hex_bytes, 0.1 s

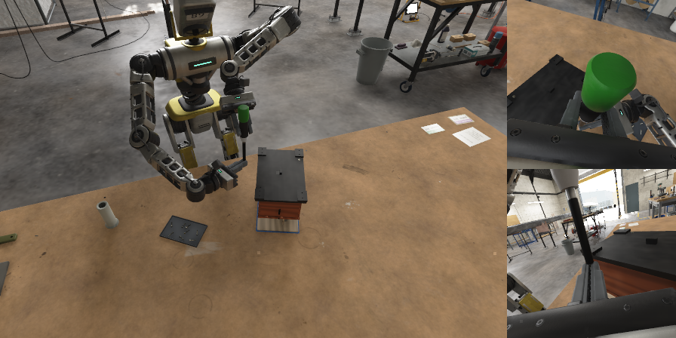R -36 769 802, 73 6 68, 69 0 -73, 2. L -28 621 798, 25 61 -76, -95 -1 -32, 29. Base. Camera 960, 0 71 71, 100 0 0

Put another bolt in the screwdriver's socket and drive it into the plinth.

800800800800800800F858217FE7E3800800800FF9800800800
